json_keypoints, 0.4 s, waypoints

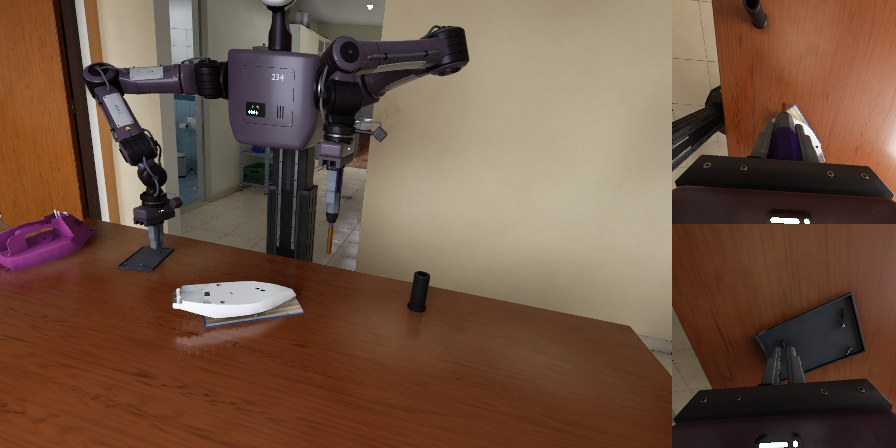R 321 -258 32, 0 -1 -100, 100 -7 0, 8. L 408 293 282, 0 0 -100, 100 -1 0, 29. Base. Camera 1191 495 493, -92 -22 -32, -26 96 8
{"right": {"points": [320.4, -257.0, 152.2, 306.8, -256.7, 32.1, 334.5, -258.7, 32.2]}, "left": {"points": [407.7, 294.0, 401.9, 432.3, 293.1, 281.9, 383.4, 293.9, 281.9]}, "base": [0.0, 0.0, 0.000]}

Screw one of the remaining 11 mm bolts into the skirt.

{"right": {"points": [319.7, -258.1, 134.2, 306.2, -256.9, 14.1, 335.0, -258.5, 14.3]}, "left": {"points": [407.0, 294.4, 402.6, 417.6, 293.8, 282.6, 397.5, 294.2, 282.5]}, "base": [0.0, 0.6, 0.000]}
